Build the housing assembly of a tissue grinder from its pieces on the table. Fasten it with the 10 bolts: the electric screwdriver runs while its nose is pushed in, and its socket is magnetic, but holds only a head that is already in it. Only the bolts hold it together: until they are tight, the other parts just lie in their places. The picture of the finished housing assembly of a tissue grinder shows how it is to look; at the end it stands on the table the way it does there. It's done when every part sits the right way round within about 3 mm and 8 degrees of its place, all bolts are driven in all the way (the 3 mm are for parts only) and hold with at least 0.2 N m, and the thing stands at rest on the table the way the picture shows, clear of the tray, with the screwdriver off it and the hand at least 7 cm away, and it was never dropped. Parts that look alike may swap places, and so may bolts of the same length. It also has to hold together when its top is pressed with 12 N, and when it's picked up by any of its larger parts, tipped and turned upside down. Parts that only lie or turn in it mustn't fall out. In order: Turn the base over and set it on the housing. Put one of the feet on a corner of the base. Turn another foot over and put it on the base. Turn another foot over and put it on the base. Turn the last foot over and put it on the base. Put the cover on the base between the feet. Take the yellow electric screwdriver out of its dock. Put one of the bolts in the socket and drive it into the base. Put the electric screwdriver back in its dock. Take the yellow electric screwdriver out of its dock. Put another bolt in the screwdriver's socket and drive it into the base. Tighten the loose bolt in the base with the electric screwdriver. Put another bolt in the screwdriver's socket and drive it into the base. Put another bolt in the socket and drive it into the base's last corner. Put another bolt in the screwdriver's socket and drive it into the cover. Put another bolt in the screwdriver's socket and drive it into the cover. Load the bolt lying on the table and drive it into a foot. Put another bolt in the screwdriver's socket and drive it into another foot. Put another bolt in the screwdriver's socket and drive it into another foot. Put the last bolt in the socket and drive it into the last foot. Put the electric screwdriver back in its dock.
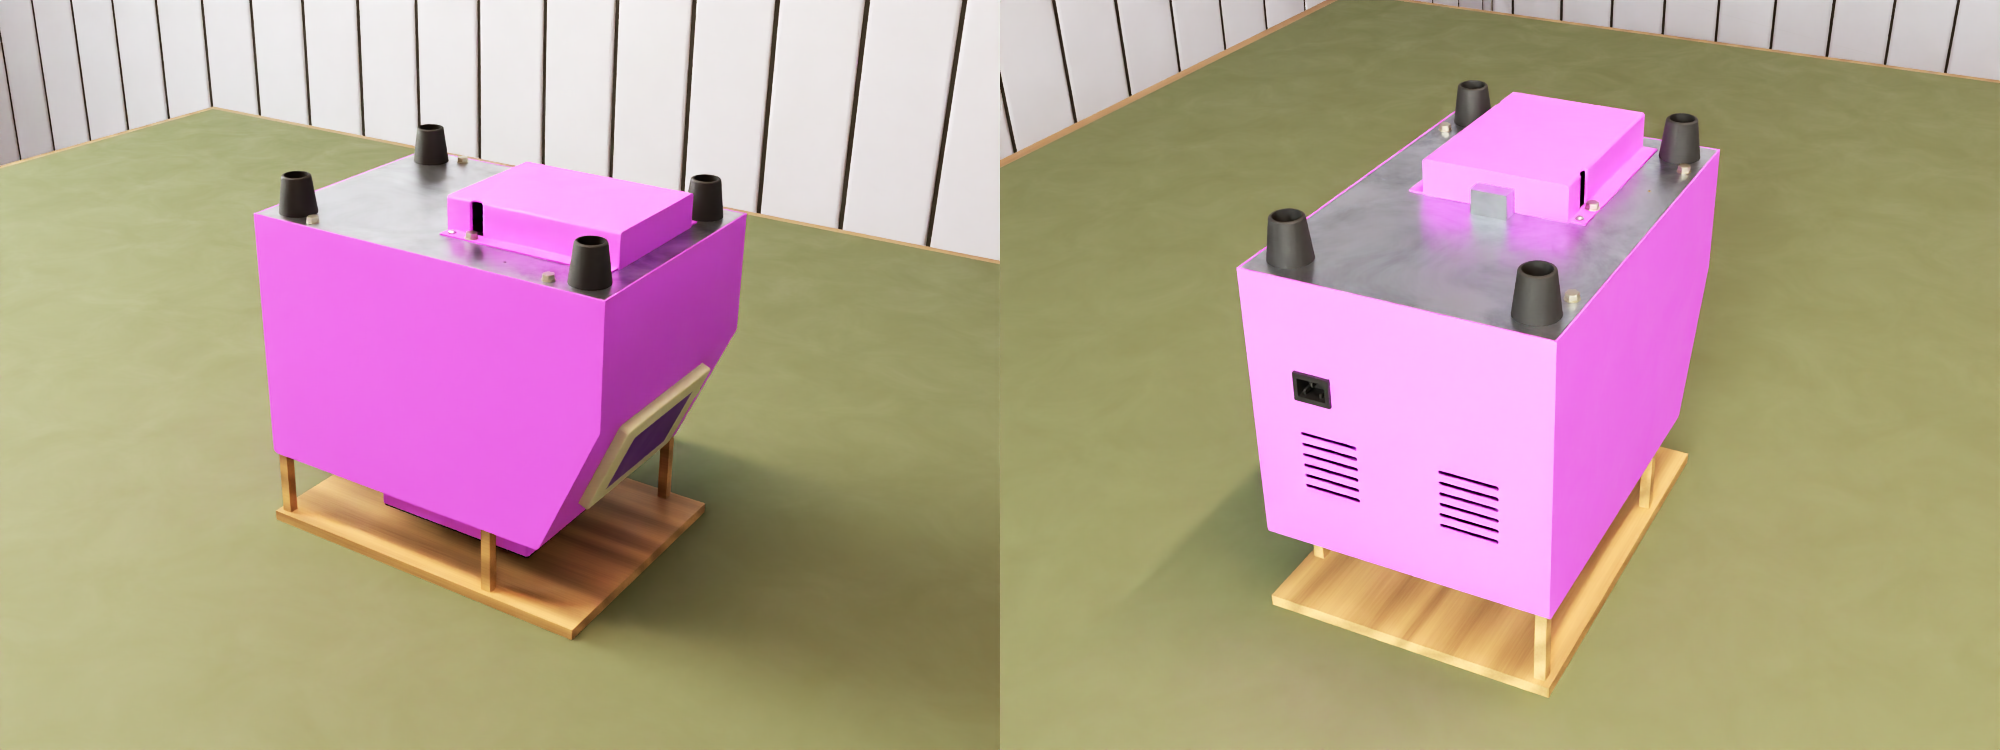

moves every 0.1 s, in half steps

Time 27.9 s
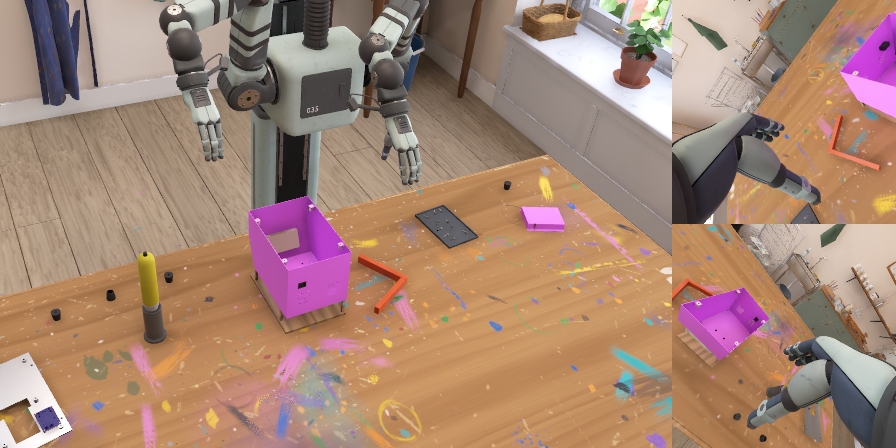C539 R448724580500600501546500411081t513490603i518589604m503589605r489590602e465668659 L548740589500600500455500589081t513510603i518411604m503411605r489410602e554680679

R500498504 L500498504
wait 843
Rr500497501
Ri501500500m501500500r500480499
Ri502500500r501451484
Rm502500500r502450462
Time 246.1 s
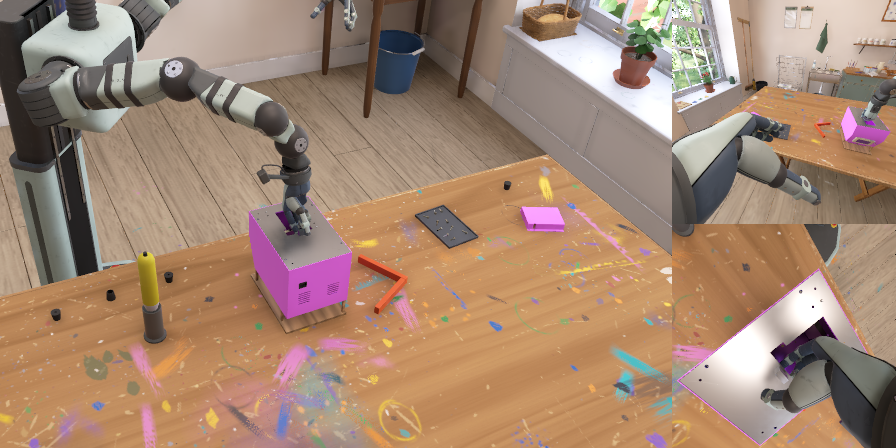C539 R499762557540562433474578557022t512515604i512563605m505536562r492534559e431697598 L509713717466561429410500543081t513510603i518411604m503411605r489410602e428687756

R479468530i500501500r499502501
R479454528r500500497
R482442520
R489436509
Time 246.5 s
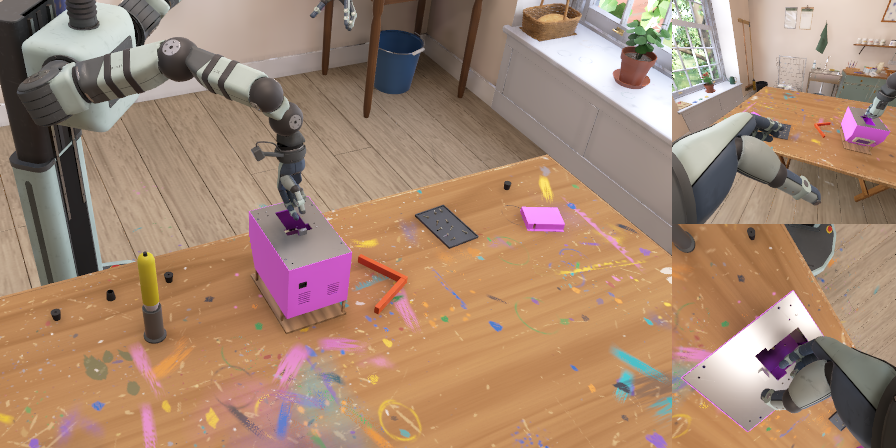C539 R496751562540562432474578556023t512515604i512564605m505536562r492534556e429691606 L509712718466561429410500543081t513510603i518411604m503411605r489410602e428687756

R494446501
R496462498
R496480498
hold
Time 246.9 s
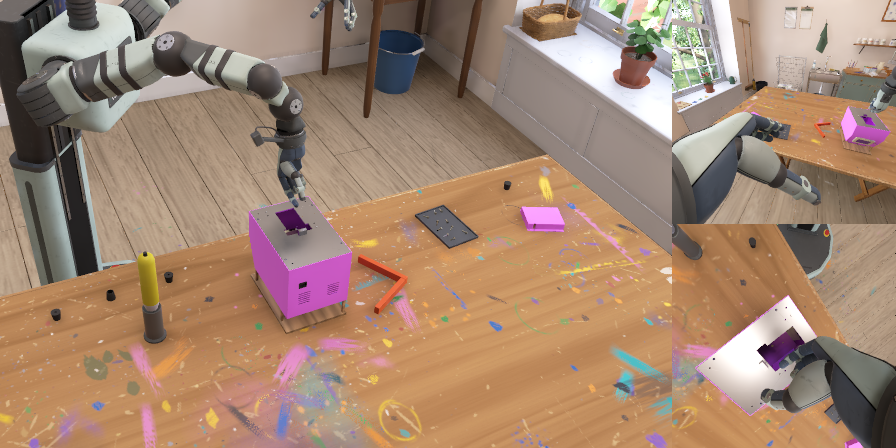C539 R496744562540562433474578556023t512515604i512564605m505536562r492534556e427686604 L509712717466561429410500543081t513510603i518411604m503411605r489410602e428687756

hold
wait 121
Rt500503500i500498500
R496496498t501506500i501494500r500500499
R496490498t501518496i502483496m500500498r500500498
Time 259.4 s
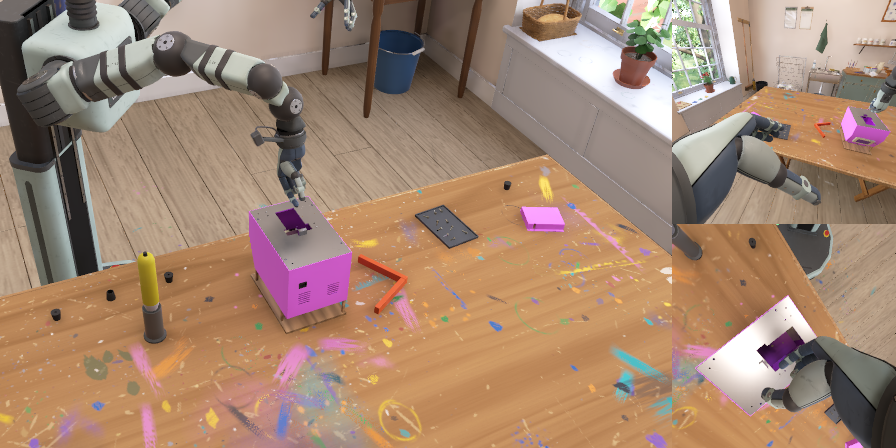C539 R496744562540562433473578556019t513518604i513562605m505536562r492534556e427686604 L509712717466561429410500543081t513510603i518411604m503411605r489410602e428687756

R496486498t503528491i504472491m500500497r500500497
R496486498t499495501i499504501m500500501r500500501
R496488498
R496492498
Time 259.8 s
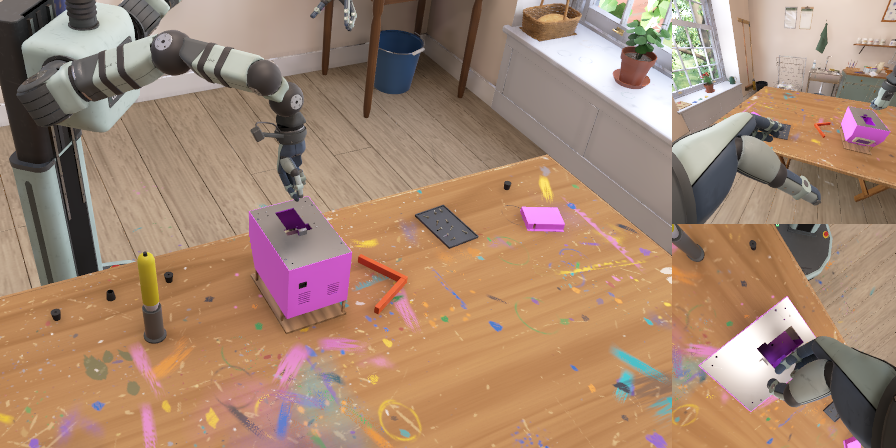C539 R496742562540562433473578556002t513529602i515551604m505536561r492534555e427685602 L509712717466561429410500543081t513510603i518411604m503411605r489410602e428687756

R496496498
R496498498
Ri500501500
hold
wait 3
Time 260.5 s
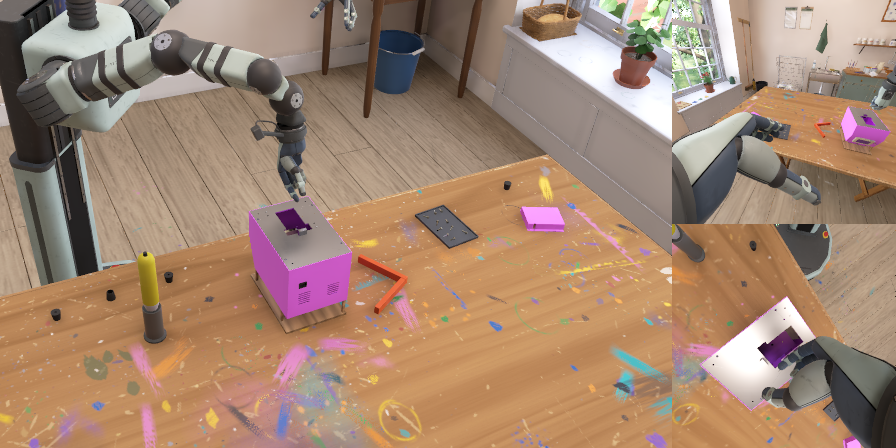C539 R496741562540562433473578556019t512517605i513561605m505536562r492534556e426685602 L509712717466561429410500543081t513510603i518411604m503411605r489410602e428687756

B501502497
B504507489
B509514478
B514520467
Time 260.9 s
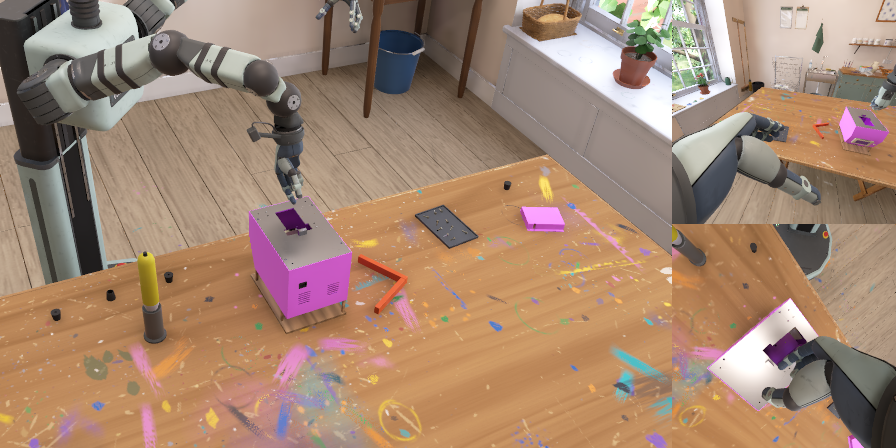C539 R494740559537562431476578557019t512517605i513561605m505536562r492534556e427685602 L515712713463562430412501547081t513510603i518411604m503411605r489410602e434687756

B519526458
B523532449
B526537440
B530541433
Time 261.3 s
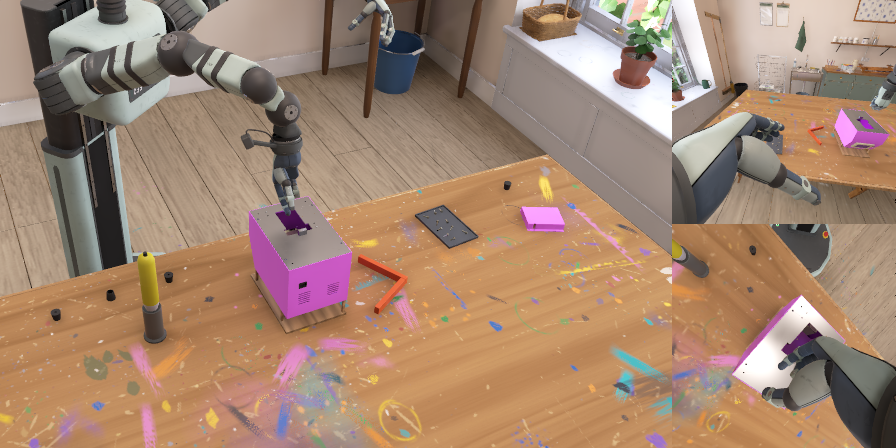C539 R491741550527562426484578560019t512517605i513561605m505536562r492534556e431685602 L533713701454561436419500559081t513510603i518411604m503411605r489410602e461687753

B532544428
B534545424
B535547421
B536548420
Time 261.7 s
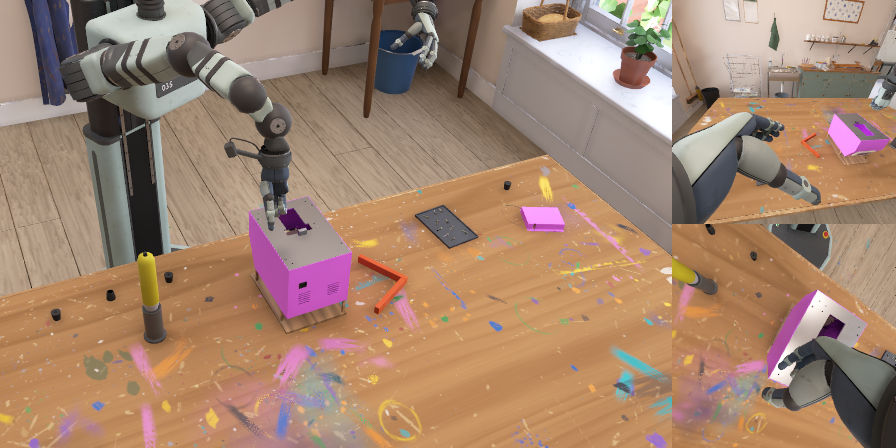C539 R482741536507562422500578562019t512517605i513561605m505536562r492534556e436685601 L561712670439561450437500577081t513510603i518411604m503411605r489410602e499687742

B536547421
B535545424
B533544427
B530541433
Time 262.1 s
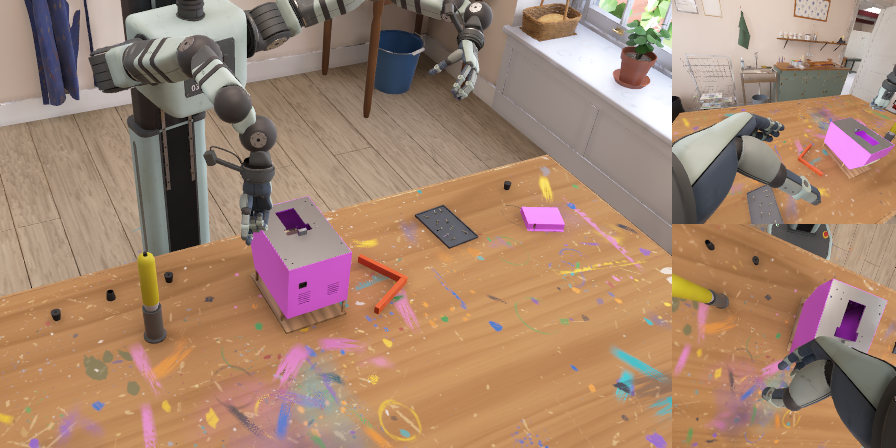C539 R471741524490562422514578561019t512517605i513561605m505536562r492534556e440685599 L578713638429561465456500590081t513510603i518411604m503411605r489410602e534687721

B527537439
B523532447
B518527456
B514521466
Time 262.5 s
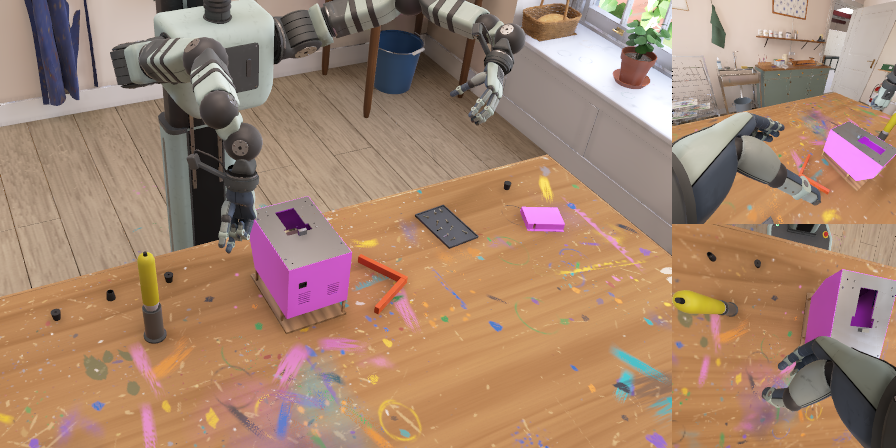C539 R462741519478562425523578558019t512517605i513561605m505536562r492534556e444685597 L585713615425561476470500595081t513510603i518411604m503411605r489410602e556686702

B510515476
B505508487
hold
hold
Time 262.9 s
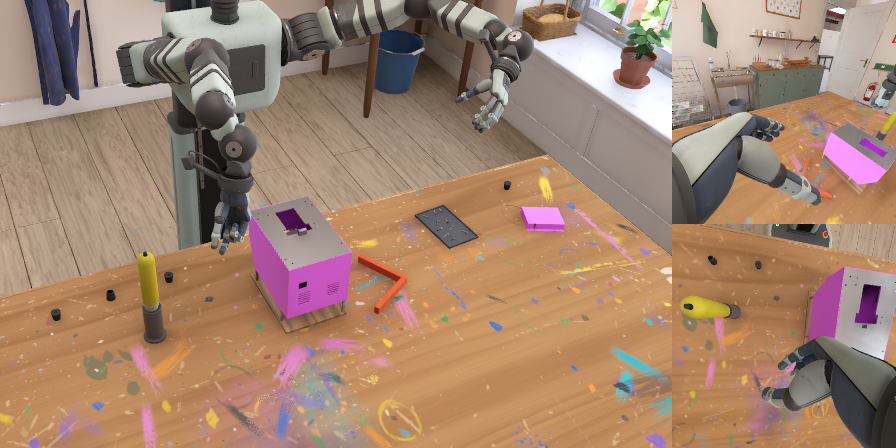C539 R460741518476562425525578557019t512517605i513561605m505536562r492534556e444684596 L586712610424561478473500596081t513510603i518411604m503411605r489410602e561686696

hold
hold
hold
hold
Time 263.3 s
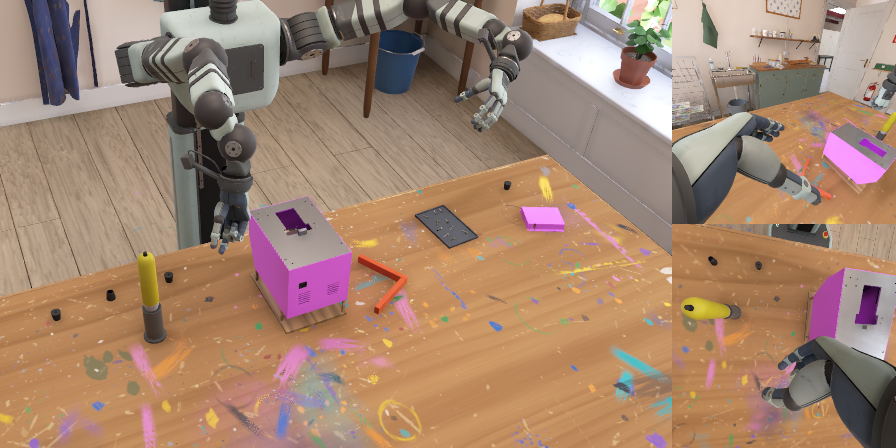C539 R460741518475562425525578557019t512517605i513561605m505536562r492534556e444685596 L586713610424561478473500596081t513510603i518411604m503411605r489410602e561687696

hold
hold
hold
hold
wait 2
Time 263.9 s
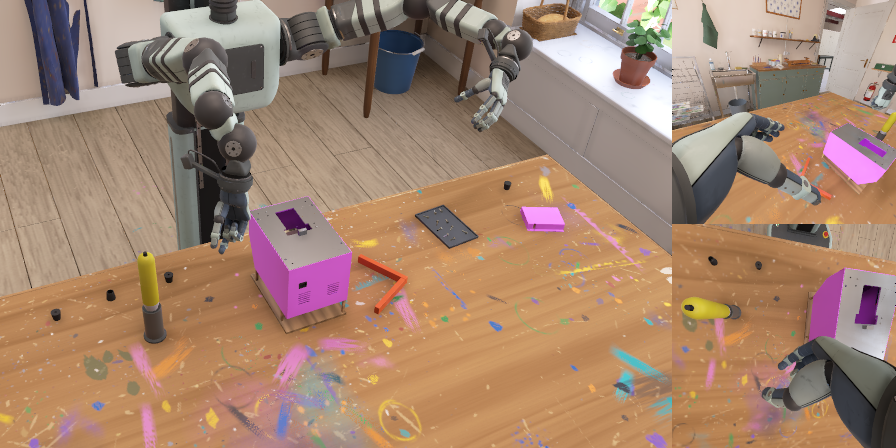C539 R460741518476562425525578557019t512517605i513561605m505536562r492534556e444685596 L586713610424561478473500596081t513510603i518411604m503411605r489410602e561687696

hold
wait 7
R490500505502502500500
R481500510506506497500
R464502516512512495500e481484494
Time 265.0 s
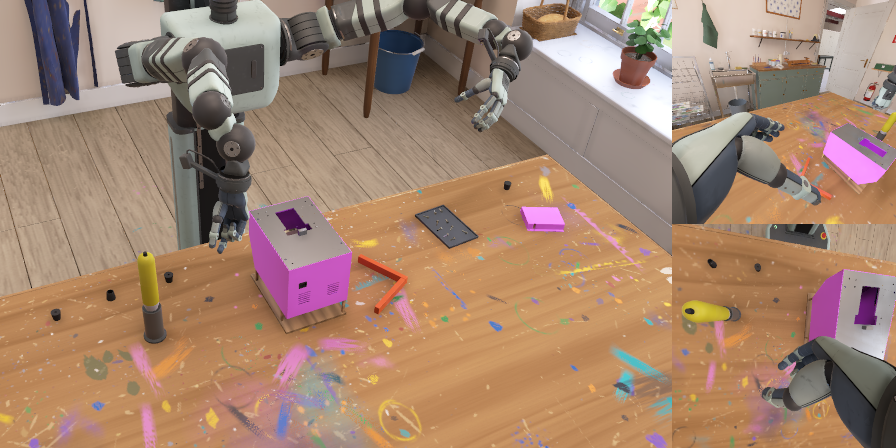C539 R458741519474563427527577558019t512517605i513561605m505536562r492534556e444684596 L586713610424561478473500596081t513510603i518411604m503411605r489410602e561687696

R442506524517520492500
R425508532523526487500e459468488
R409510536529532485500
R404510539530534483500e429464477
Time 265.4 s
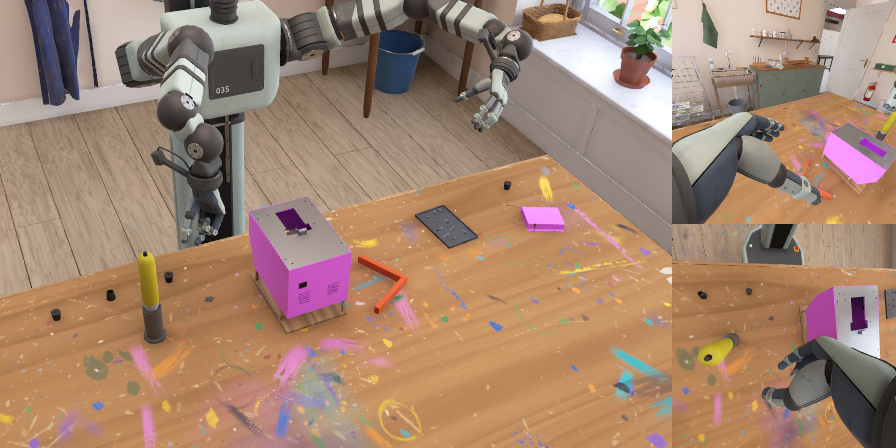C539 R443743525468577444544564563019t512517605i513561605m505536562r492534556e436677595 L586713610424561478473500596081t513510603i518411604m503411605r489410602e561687696

R400512539530536479500
R402518541528536477500e417474479
R406524540526534479500
R414536537522530480500
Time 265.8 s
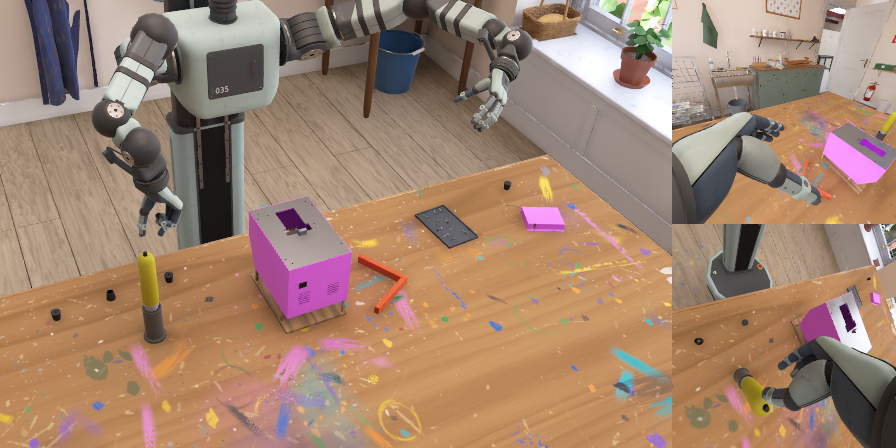C539 R423747534470591470569542559019t512517605i513561605m505536562r492534556e419671591 L586712610424561478473500596081t513510603i518411604m503411605r489410602e561687696

R421550533518528480500
R431566530516526480500
R438576525514522482500
R440584523510520483500
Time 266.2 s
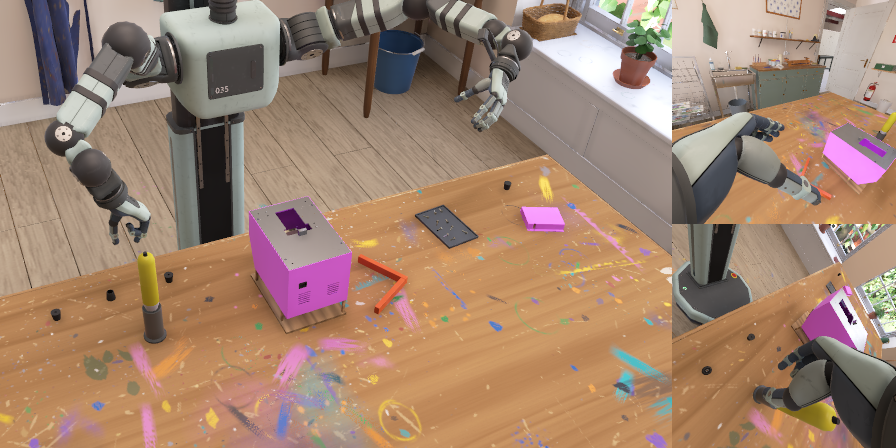C539 R408761541480597487584524549019t512517605i513561605m505536562r492534556e407675585 L586712610424561478473500596081t513510603i518411604m503411605r489410602e562687696

R442588522510518485500
R444590524508518485500
R446588524508520483500
R450582521506518483500
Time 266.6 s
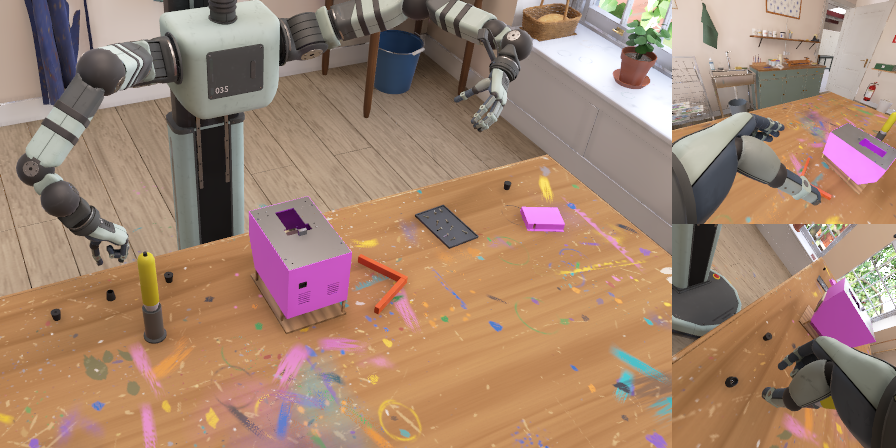C539 R397780546491599496592510537019t512517605i513561605m505536562r492534556e394687578 L586712610424561478473500596081t513510603i518411604m503411605r489410602e562687696

R454574519506516485500
R464556516505512489500
R475538513501508492500
R487520507500504496500
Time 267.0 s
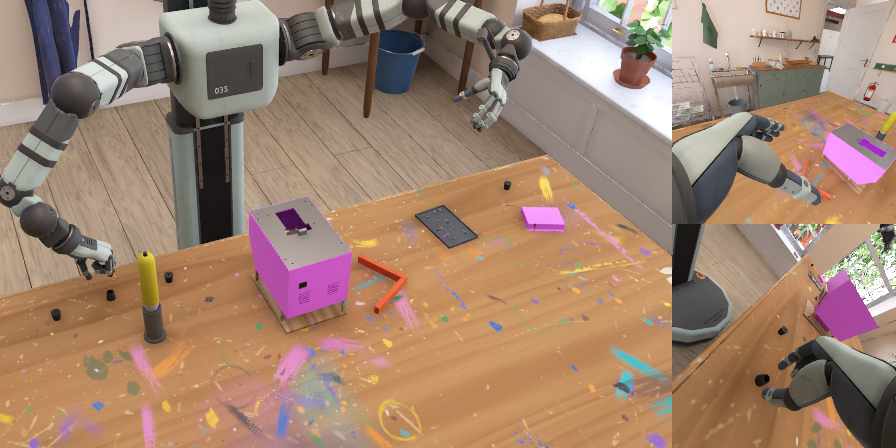C539 R389793549500600500596500528019t512517605i513561605m505536562r492534556e383698576 L585712610424562478473500596081t513510603i518411604m503411605r489410602e561687696

hold
hold
hold
hold
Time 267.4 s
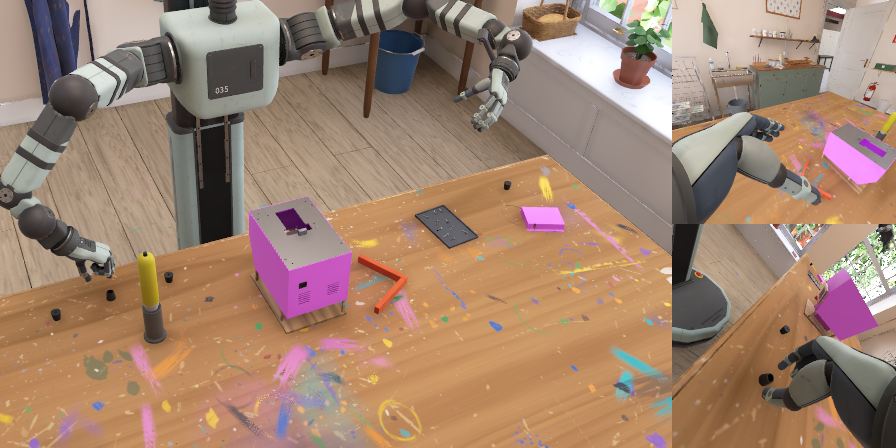C539 R389794549500600500596500528019t512517605i513561605m505536562r492534556e382699576 L585712610424561478473500596081t513510603i518411604m503411605r489410602e562687696

R498500502
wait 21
R500500502
R504504502
R510510499
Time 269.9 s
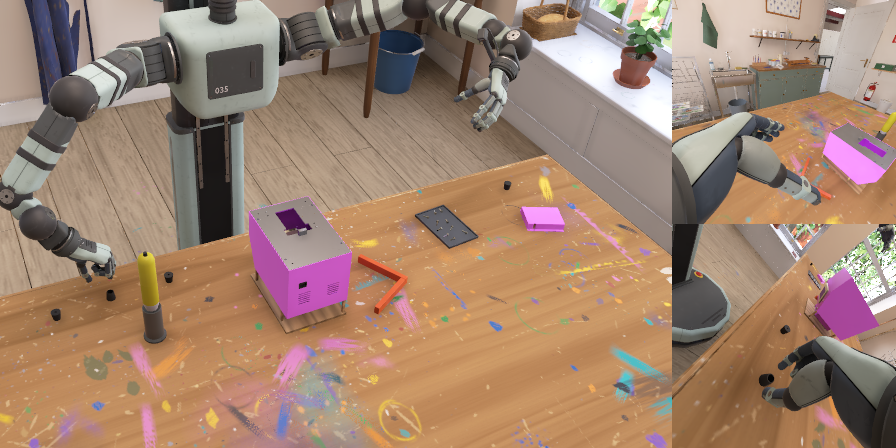C539 R389795549500600500596500528019t512517605i513561605m505536562r492534556e382699576 L585712610424562478473500596081t513510603i518411604m503411605r489410602e562687696

R516520496
R520528496
R518530496
R514528497
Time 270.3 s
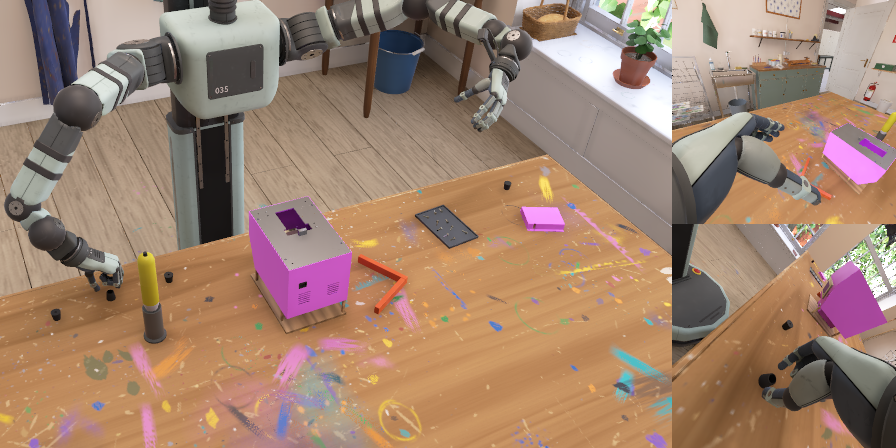C539 R393801548500600500596500528019t512517605i513561605m505536562r492534556e384704575 L585712610424561478473500596081t513510603i518411604m503411605r489410602e562687696

R508526499
R502522500
R500514500
R498508502
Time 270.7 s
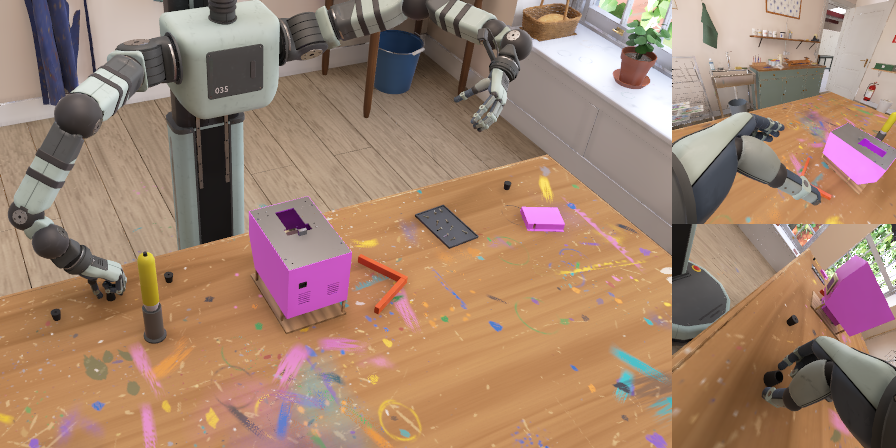C539 R394806548500600500596500528019t512517605i513561605m505536562r492534556e384708574 L585712610424562478473500596081t513510603i518411604m503411605r489410602e561687696

hold
hold
Rt501503500i500498500
Rt501506500i500495500
Ri500495500
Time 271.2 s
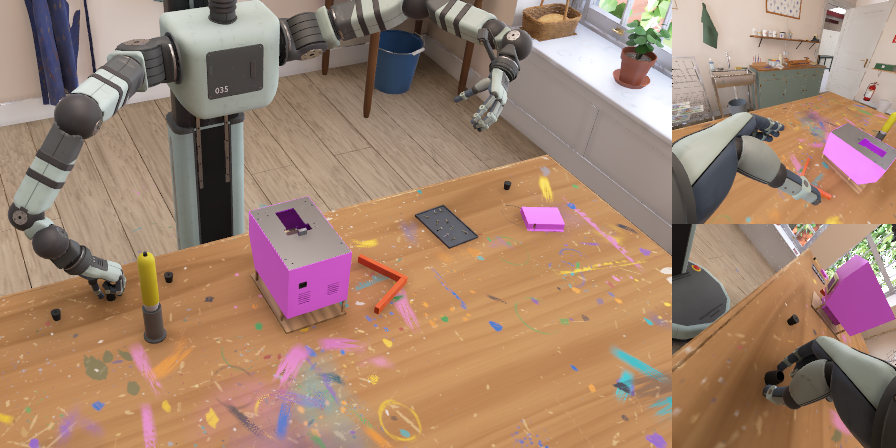C539 R394806548500600500596500528013t513521605i513558605m505536562r492534556e384708574 L585712610424561478473500596081t513510603i518411604m503411605r489410602e561687696

Rt500505500i500495500
Rt500504500i500495500
Rt499504500i500495500
Rt500504500i501494500
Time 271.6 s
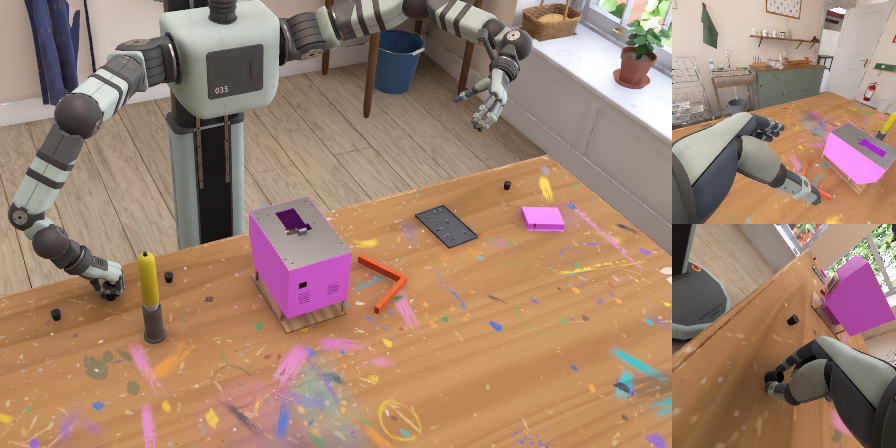C539 R394806548500600500596500528007t513525605i513553606m505536562r492534556e384708574 L585712610424561478473500596081t513510603i518411604m503411605r489410602e561687696

Rt500502499i500497499r500500499
Rt501506498i501494498m500500498r500500498
Rm500500497r500500497
Rt501507498i501493498
Rm500500497r500500498
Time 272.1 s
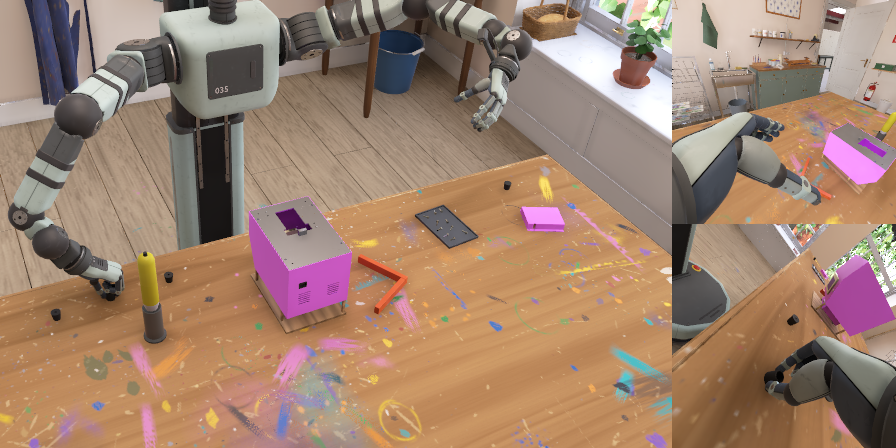C539 R394806548500600500596500528006t513526604i513552606m506537560r492534553e384708574 L585712610424562478473500596081t513510603i518411604m503411605r489410602e561687696

Rr500500498
Rt500506499m500500497r500500498
Rr500500498
Rm500500498r500501498
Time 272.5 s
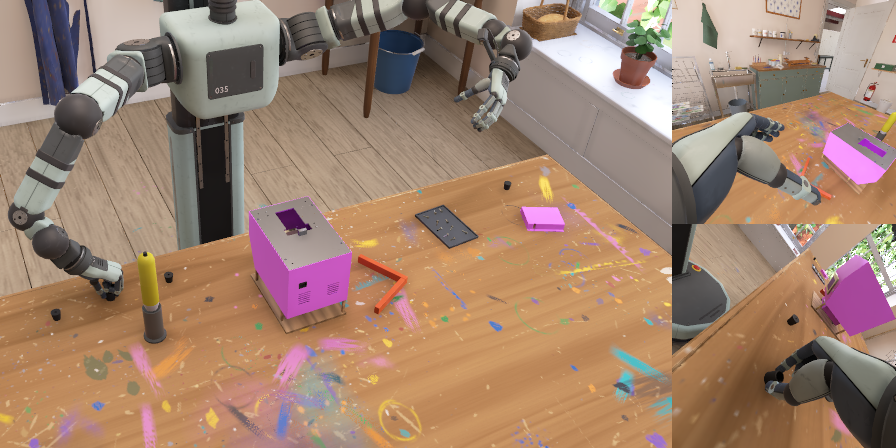C539 R394806548500600500596500528006t513526605i513552605m506537557r492534551e384708574 L585712610424561478473500596081t513510603i518411604m503411605r489410602e561687696

hold
hold
hold
hold
hold
hold
hold
Rt501507498
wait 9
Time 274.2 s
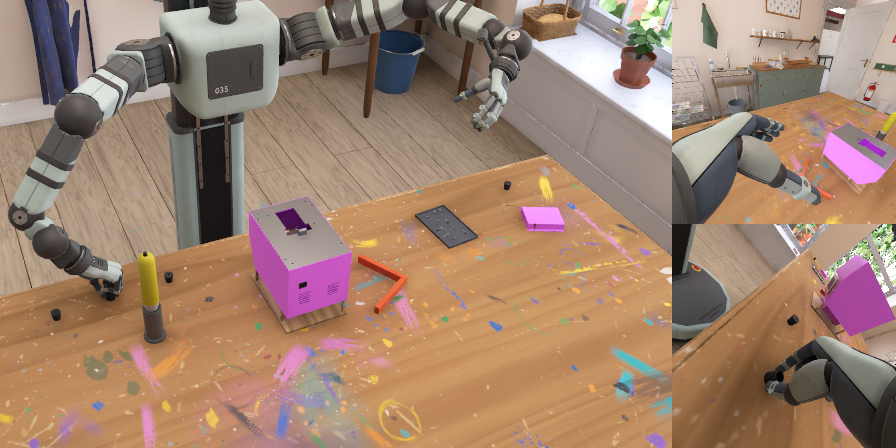C539 R394806548500600500596500528006t513526604i513552605m506537556r492535550e384708574 L585712610424562478473500596081t513510603i518411604m503411605r489410602e561687696

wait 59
R500494502
R500482502
R502466502
R510448501500502500500
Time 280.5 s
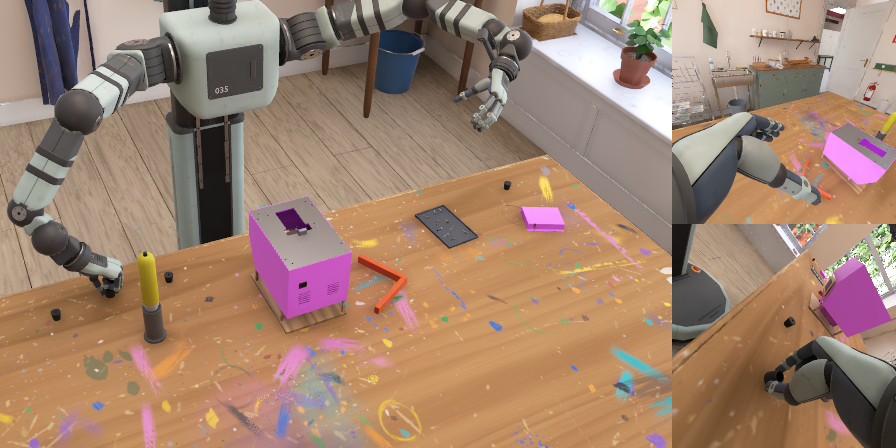C539 R394802548500600500596500528006t513526604i513552605m506537556r492535550e384705574 L585712610424562478473500596081t513510603i518411604m503411605r489410602e561687696

R522432498
R536424496500504500500
R550422495502506500500
R560424494502508500500
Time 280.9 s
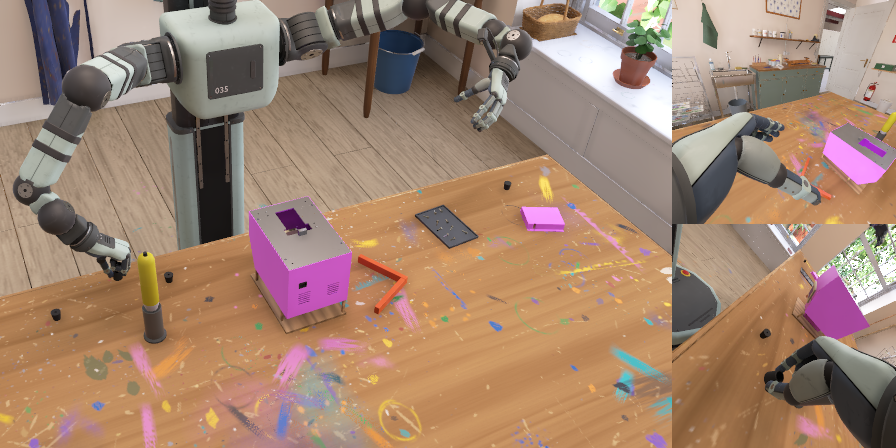C539 R402787547500600500597500525006t513526604i513552605m506537556r492535550e390692577 L585712610424561478473500596081t513510603i518411604m503411605r489410602e561687696

R566426493500508500500
R566428493500506500500
R565432491500506498500
R569434489500508498500
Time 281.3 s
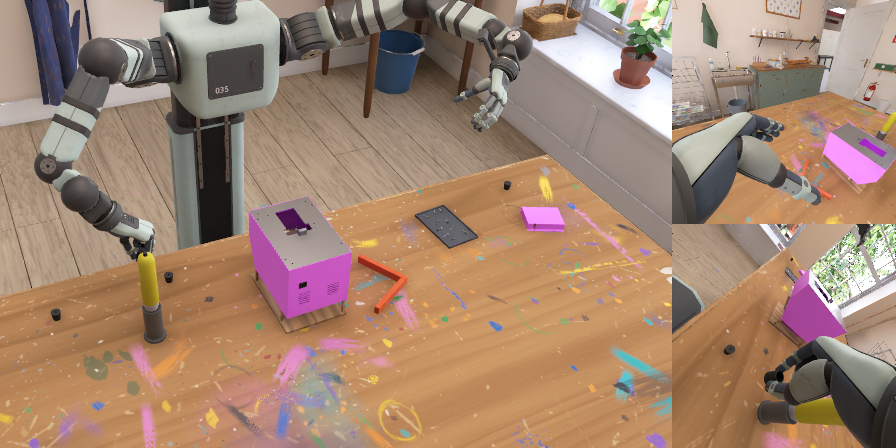C539 R414773545500600500598500520006t513526604i513552605m506537556r492535550e398679582 L586712610424561478473500596081t513510603i518411604m503411605r489410602e561687696

R573440490500508500500
R580450491500508500500
R585460489500510500500
R589468488500510498500
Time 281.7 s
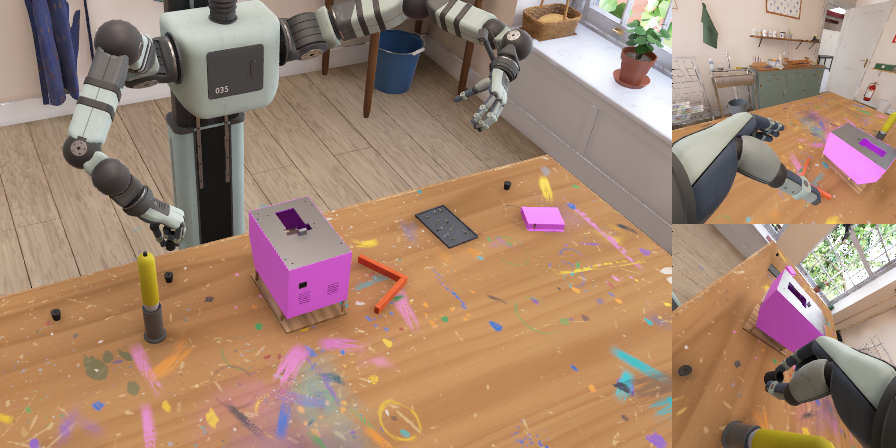C539 R434760542500600500599500513006t513526604i513552605m506537556r492535550e406673586 L586712610424561478473500596081t513510603i518411604m503411605r489410602e561687696

R589474488500510498500
R589476486500512500500
R591478488500512500500
R593478488500510498500
